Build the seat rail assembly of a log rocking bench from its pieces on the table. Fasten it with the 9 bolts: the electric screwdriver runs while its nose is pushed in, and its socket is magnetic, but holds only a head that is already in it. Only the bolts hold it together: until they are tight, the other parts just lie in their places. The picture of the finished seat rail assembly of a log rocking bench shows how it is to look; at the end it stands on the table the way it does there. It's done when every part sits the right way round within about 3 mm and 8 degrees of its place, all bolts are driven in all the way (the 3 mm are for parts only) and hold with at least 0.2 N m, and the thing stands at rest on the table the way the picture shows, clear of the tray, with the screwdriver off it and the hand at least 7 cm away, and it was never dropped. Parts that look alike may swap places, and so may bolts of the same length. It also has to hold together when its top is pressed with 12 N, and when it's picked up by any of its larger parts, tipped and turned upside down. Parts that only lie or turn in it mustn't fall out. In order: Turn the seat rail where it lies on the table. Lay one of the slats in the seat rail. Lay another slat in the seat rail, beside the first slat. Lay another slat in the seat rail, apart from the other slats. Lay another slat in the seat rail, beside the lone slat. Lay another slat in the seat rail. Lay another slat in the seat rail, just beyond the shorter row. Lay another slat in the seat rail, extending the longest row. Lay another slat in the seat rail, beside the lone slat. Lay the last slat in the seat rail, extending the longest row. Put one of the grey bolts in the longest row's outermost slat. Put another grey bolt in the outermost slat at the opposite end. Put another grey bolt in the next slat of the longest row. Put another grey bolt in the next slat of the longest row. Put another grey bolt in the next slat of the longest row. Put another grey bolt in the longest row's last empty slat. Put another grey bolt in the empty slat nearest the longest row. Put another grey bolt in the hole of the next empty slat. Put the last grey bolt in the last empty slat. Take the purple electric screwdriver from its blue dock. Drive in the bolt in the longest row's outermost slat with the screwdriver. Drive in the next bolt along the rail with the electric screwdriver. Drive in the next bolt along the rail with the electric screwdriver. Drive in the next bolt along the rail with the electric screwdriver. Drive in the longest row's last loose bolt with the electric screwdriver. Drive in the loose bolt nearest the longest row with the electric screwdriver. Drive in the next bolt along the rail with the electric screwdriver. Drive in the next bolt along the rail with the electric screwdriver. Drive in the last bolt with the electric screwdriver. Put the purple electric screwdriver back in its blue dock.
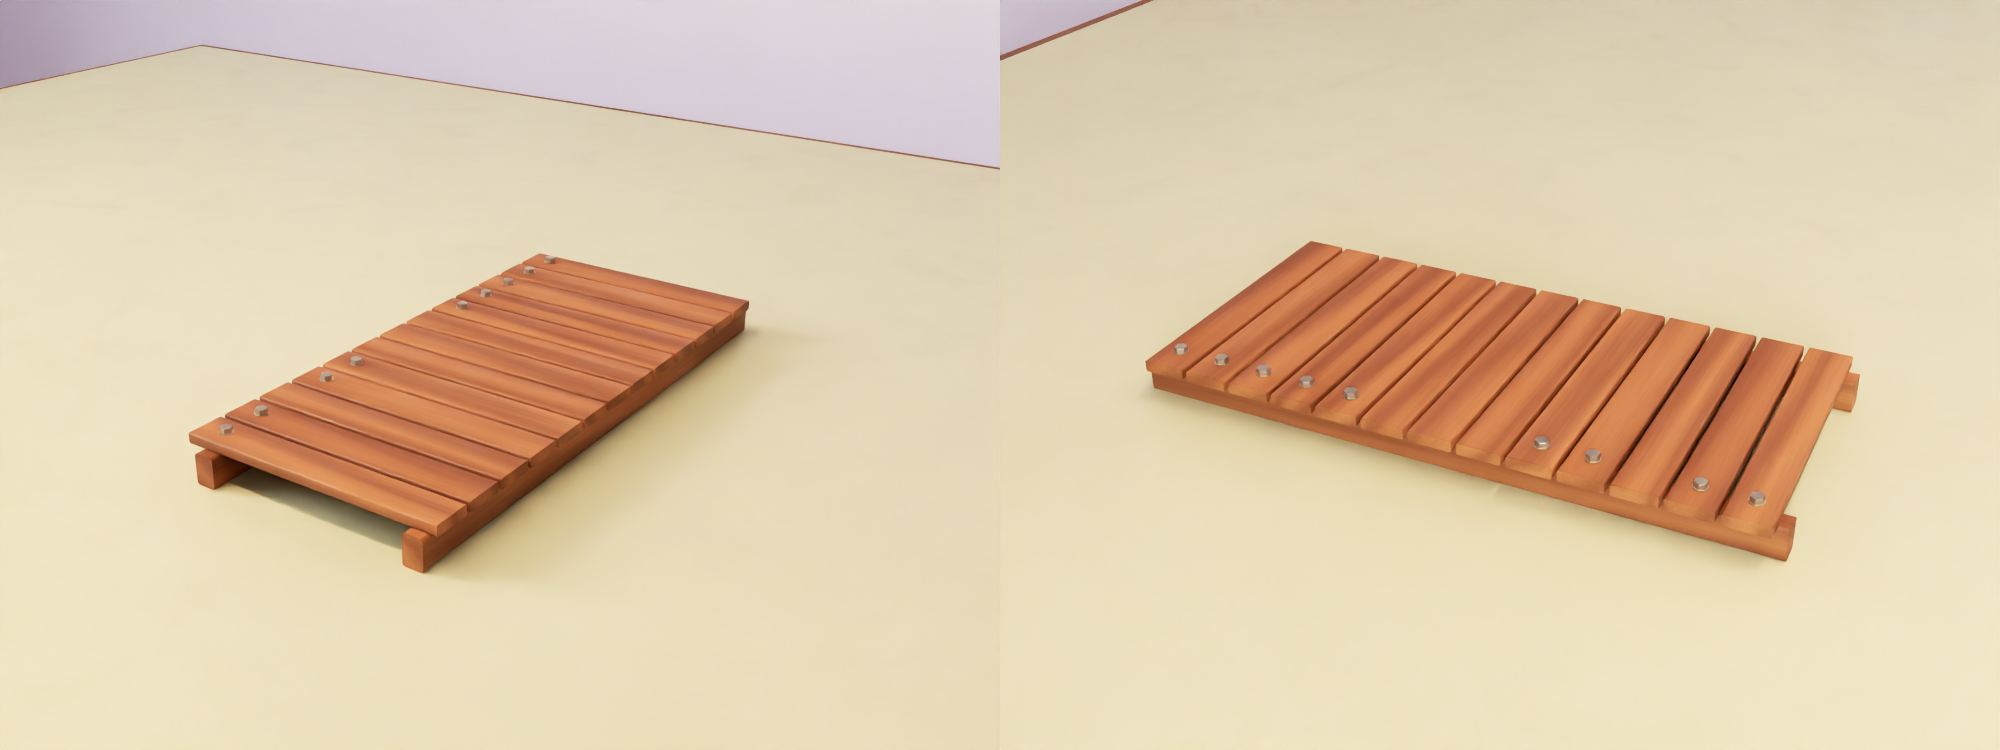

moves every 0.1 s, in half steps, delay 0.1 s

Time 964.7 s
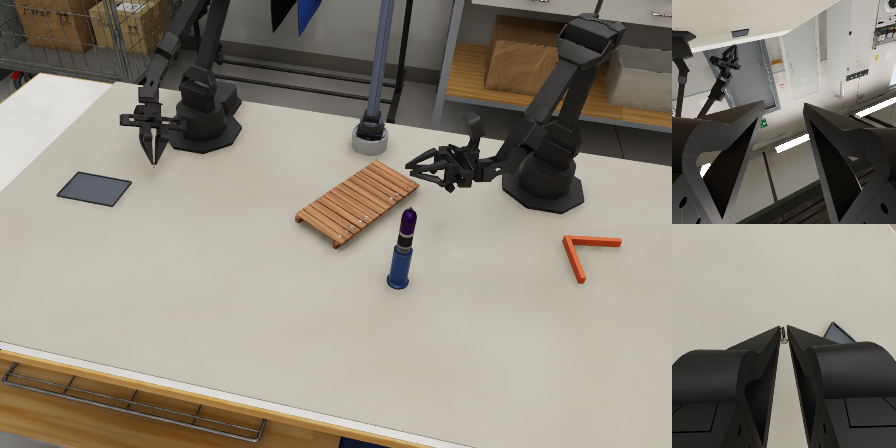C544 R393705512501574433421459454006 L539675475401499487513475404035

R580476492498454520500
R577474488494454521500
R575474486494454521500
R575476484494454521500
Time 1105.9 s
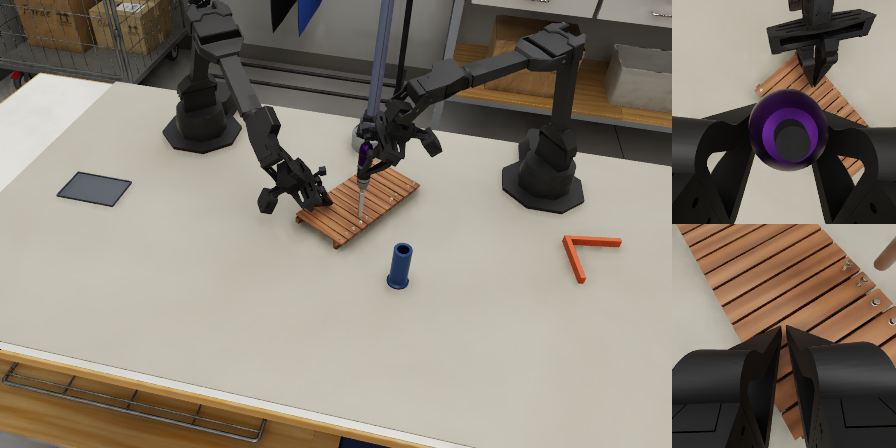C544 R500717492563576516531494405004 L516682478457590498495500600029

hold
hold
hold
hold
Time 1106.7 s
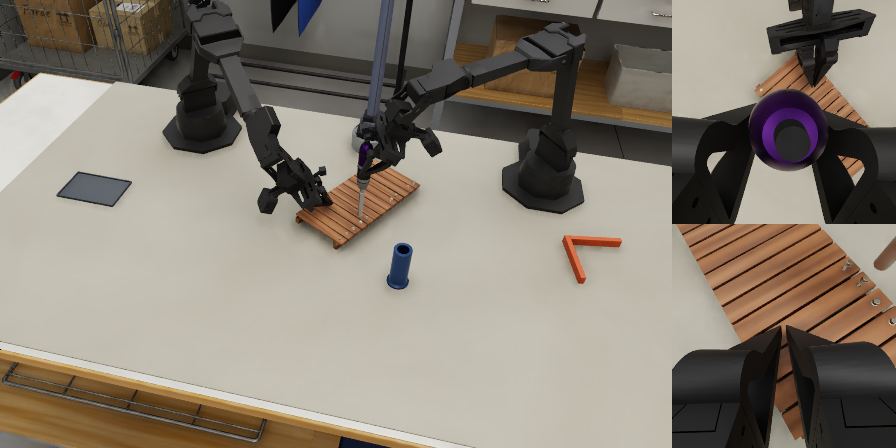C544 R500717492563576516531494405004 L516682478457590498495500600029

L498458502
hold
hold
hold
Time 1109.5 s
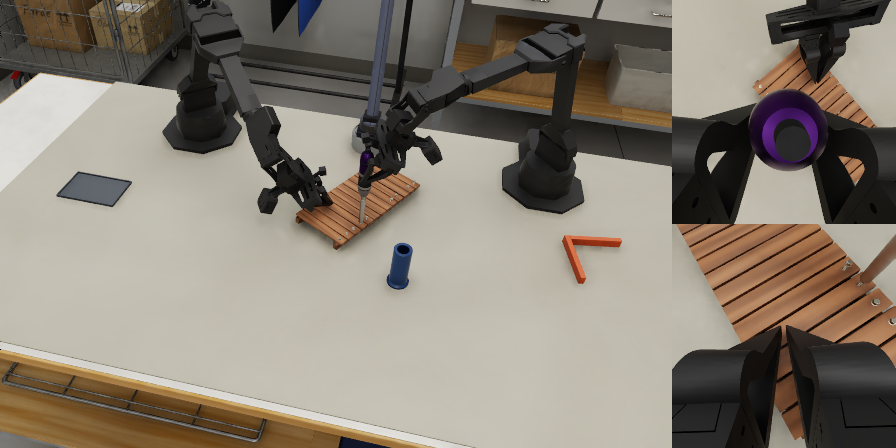C544 R500717492563576516531494405004 L517687477457590498495500600029

L496490500498500504500
L494490503
L495490507
L493490507502500504500
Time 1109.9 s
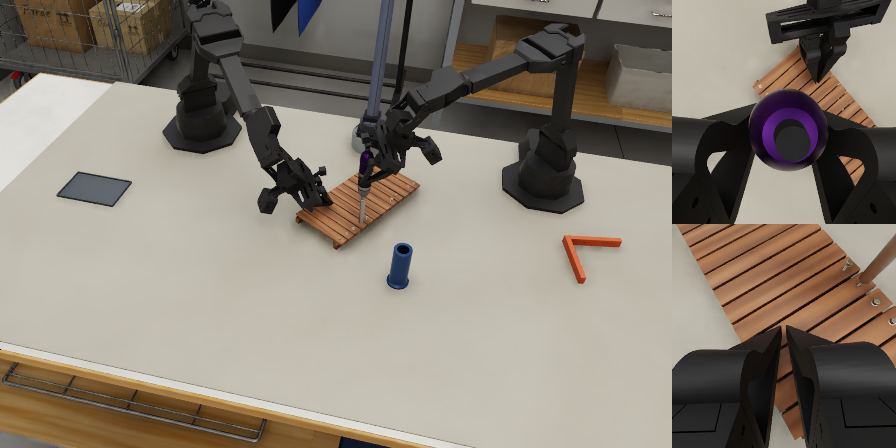C544 R500717492563576516531494405004 L516687478457590498494500600029

L493488507
L492488505
L496488502500500502500
L500488498
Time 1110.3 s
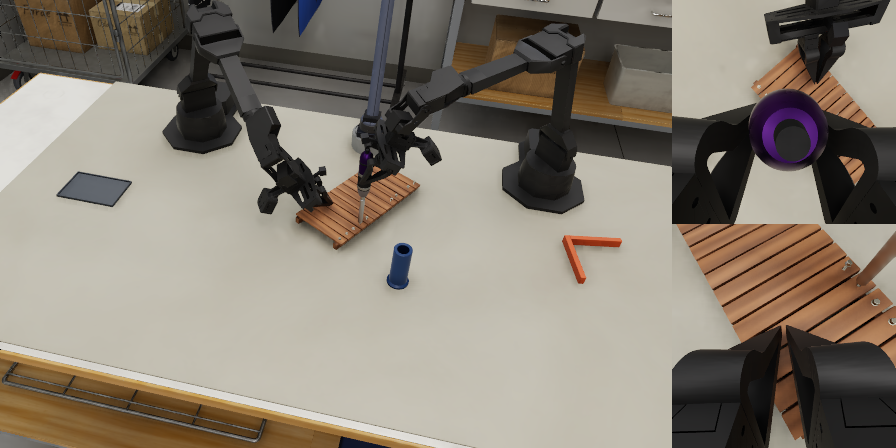C544 R500717492563576516531494405004 L516687478457590498494499600029

L500488496498500500500
L501488492
L501488490
L499488492496500502500
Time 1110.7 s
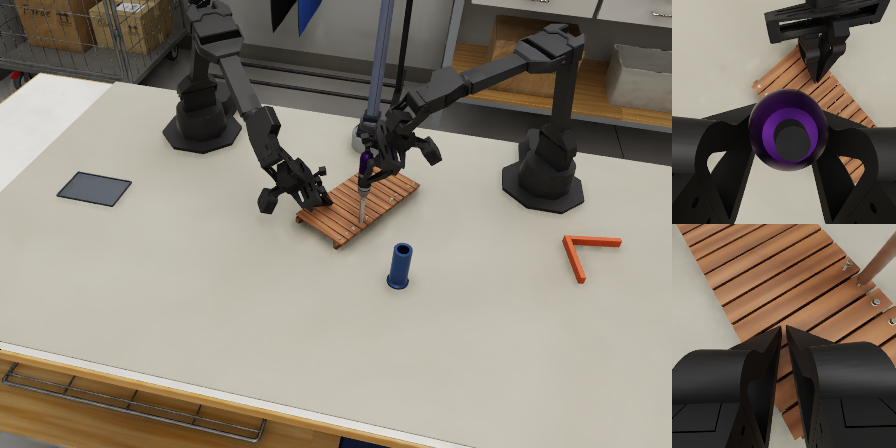C544 R500717492563576516531494405004 L516687477457590498495499600029

L496488496498500504500
L494488499
L494488501
L494488501500500504500
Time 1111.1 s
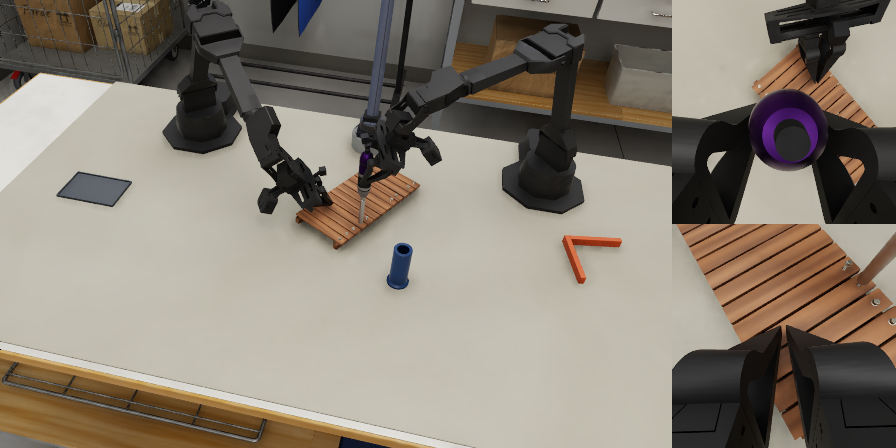C544 R500717492563576516531494405004 L516687477457590498495499600029

hold
hold
hold
hold
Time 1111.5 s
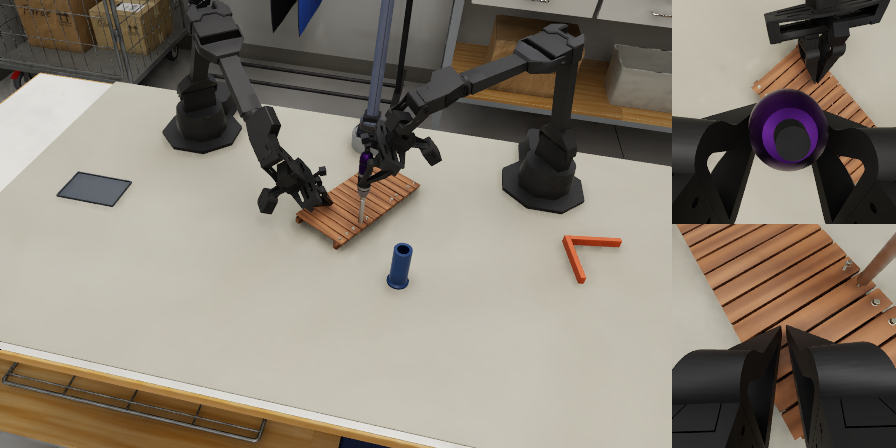C544 R500717492563576516531494405004 L516687477457590498495499600029

hold
hold
hold
hold
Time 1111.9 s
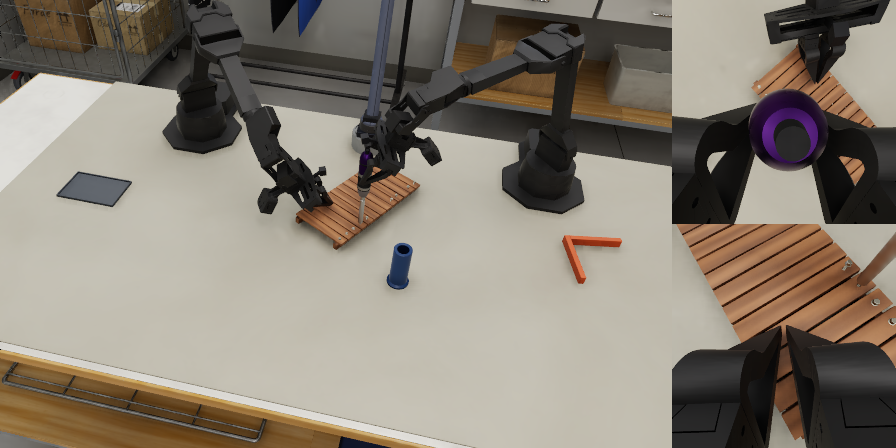C544 R500717492563576516531494405004 L516687477457590498495499600029

hold
hold
hold
hold
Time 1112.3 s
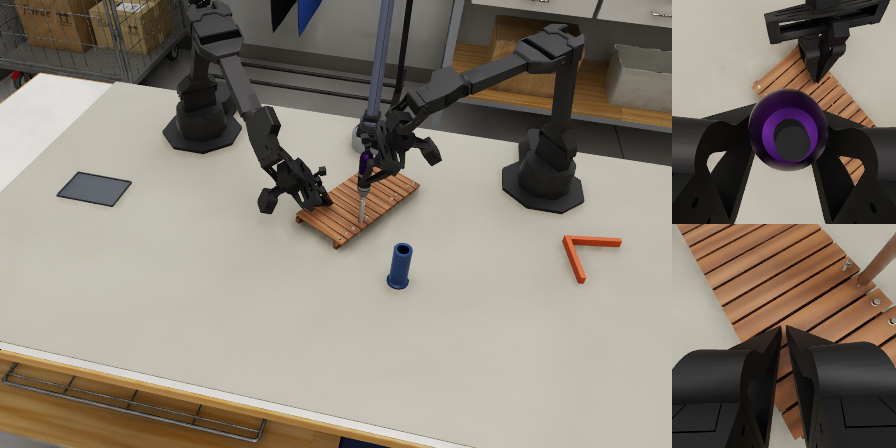C544 R501717492563576516531494405004 L516687477457590498495499600029

hold
hold
hold
hold
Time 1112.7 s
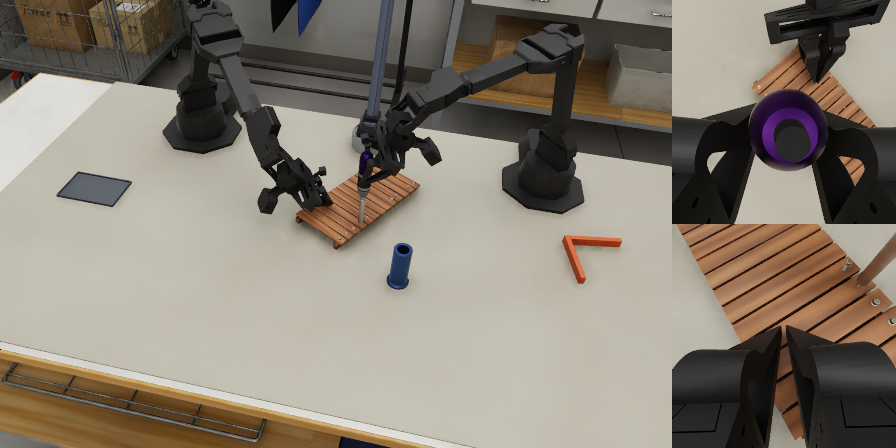C544 R501717492563576516531494405004 L516687477457590499495499600029

hold
hold
hold
hold
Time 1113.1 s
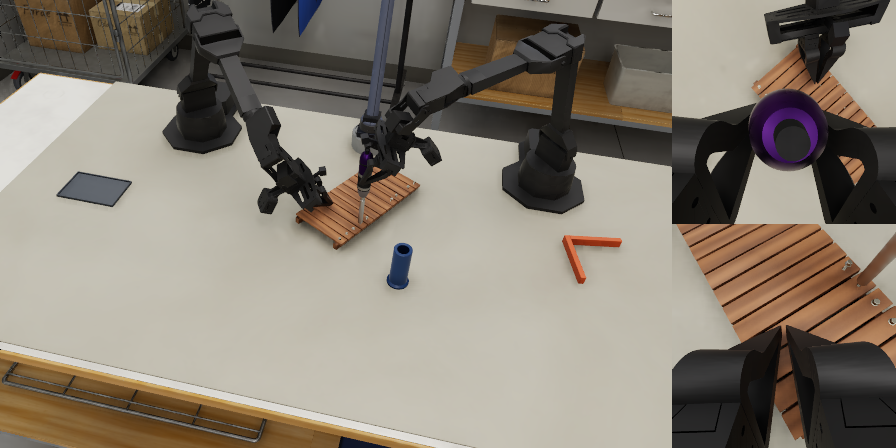C544 R501717492563576516531494405004 L516687477457590499495499600029

hold
hold
hold
hold
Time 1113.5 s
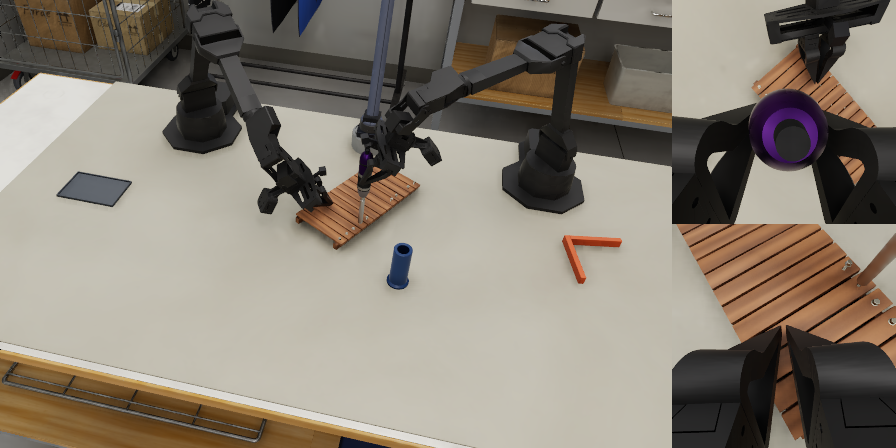C544 R501717492563576516531494405004 L516687477457590499495499600029

hold
hold
hold
hold
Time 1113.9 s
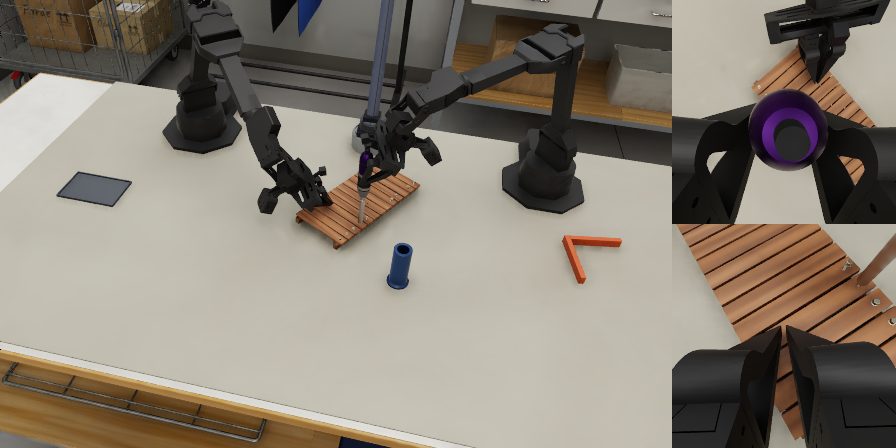C544 R501717492563576516531494405004 L516687477457590499495499600029

hold
hold
hold
hold
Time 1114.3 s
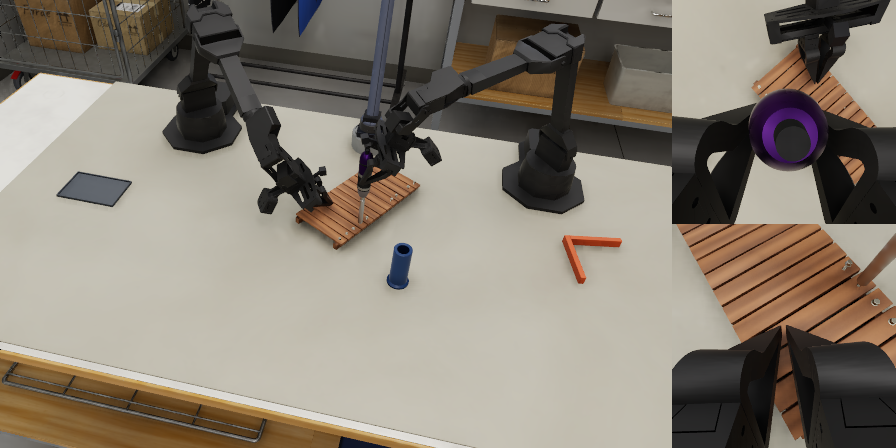C544 R501717492563576516531494405004 L516687477457590499495499600029

hold
hold
hold
hold
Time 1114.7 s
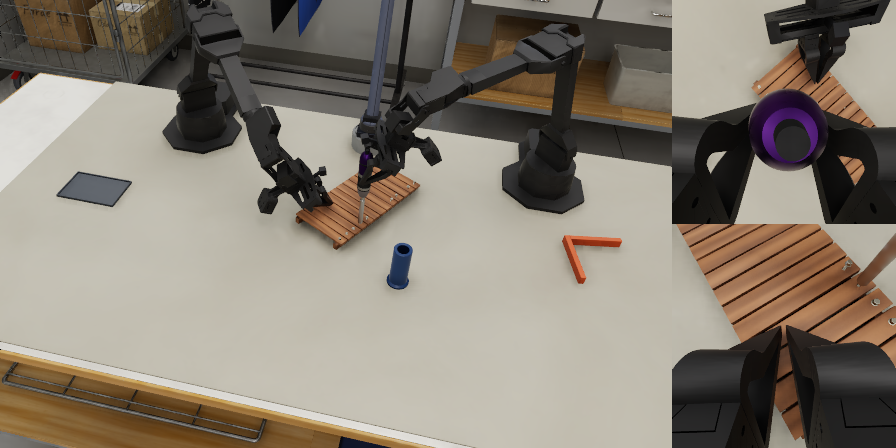C544 R501717492563576516531494405004 L516687477457590499495499600029

hold
hold
hold
hold
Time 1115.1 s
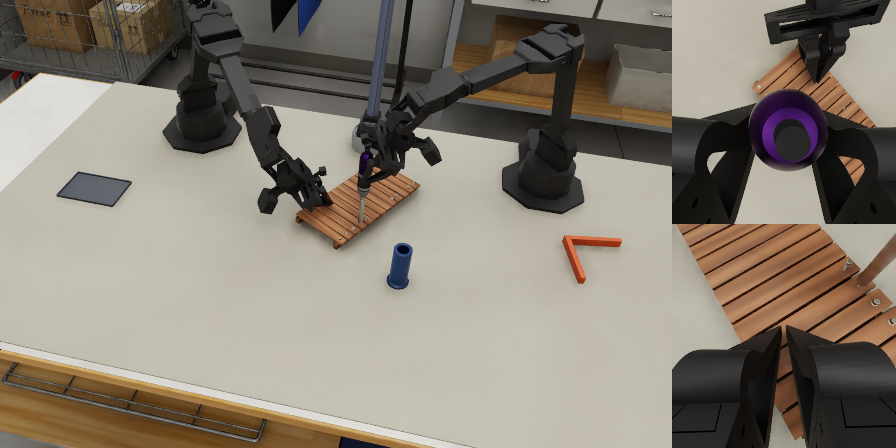C544 R501717492563576516531494405004 L516687477457590499495499600029

hold
hold
hold
hold
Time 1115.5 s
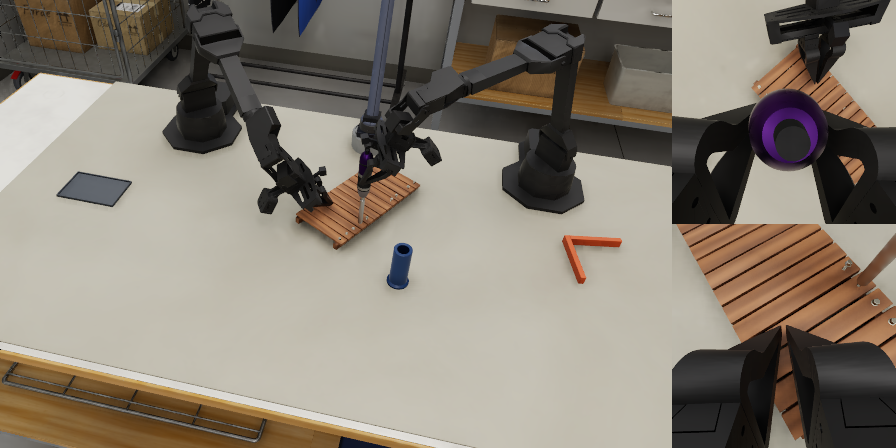C544 R501717492563576516531494405004 L516687477457590499495499600029

hold
hold
hold
hold
